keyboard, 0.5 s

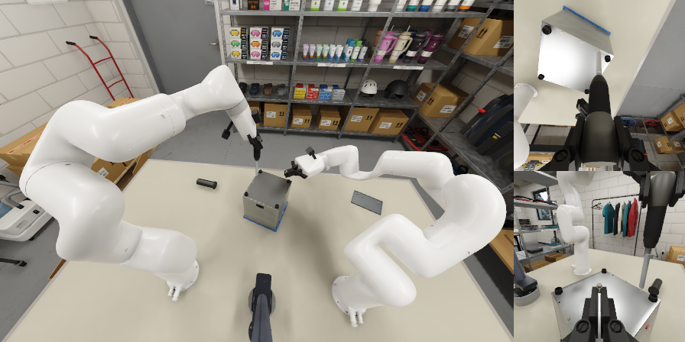R 145 549 506, -91 3 -41, -41 0 91, 2. L 1 414 549, 42 91 2, -3 -1 100, 34. Camera 1568, 0 73 68, 100 0 0

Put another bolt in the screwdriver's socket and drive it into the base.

R> a51 f5 s21 x1 L> d37 r55 s41 x14
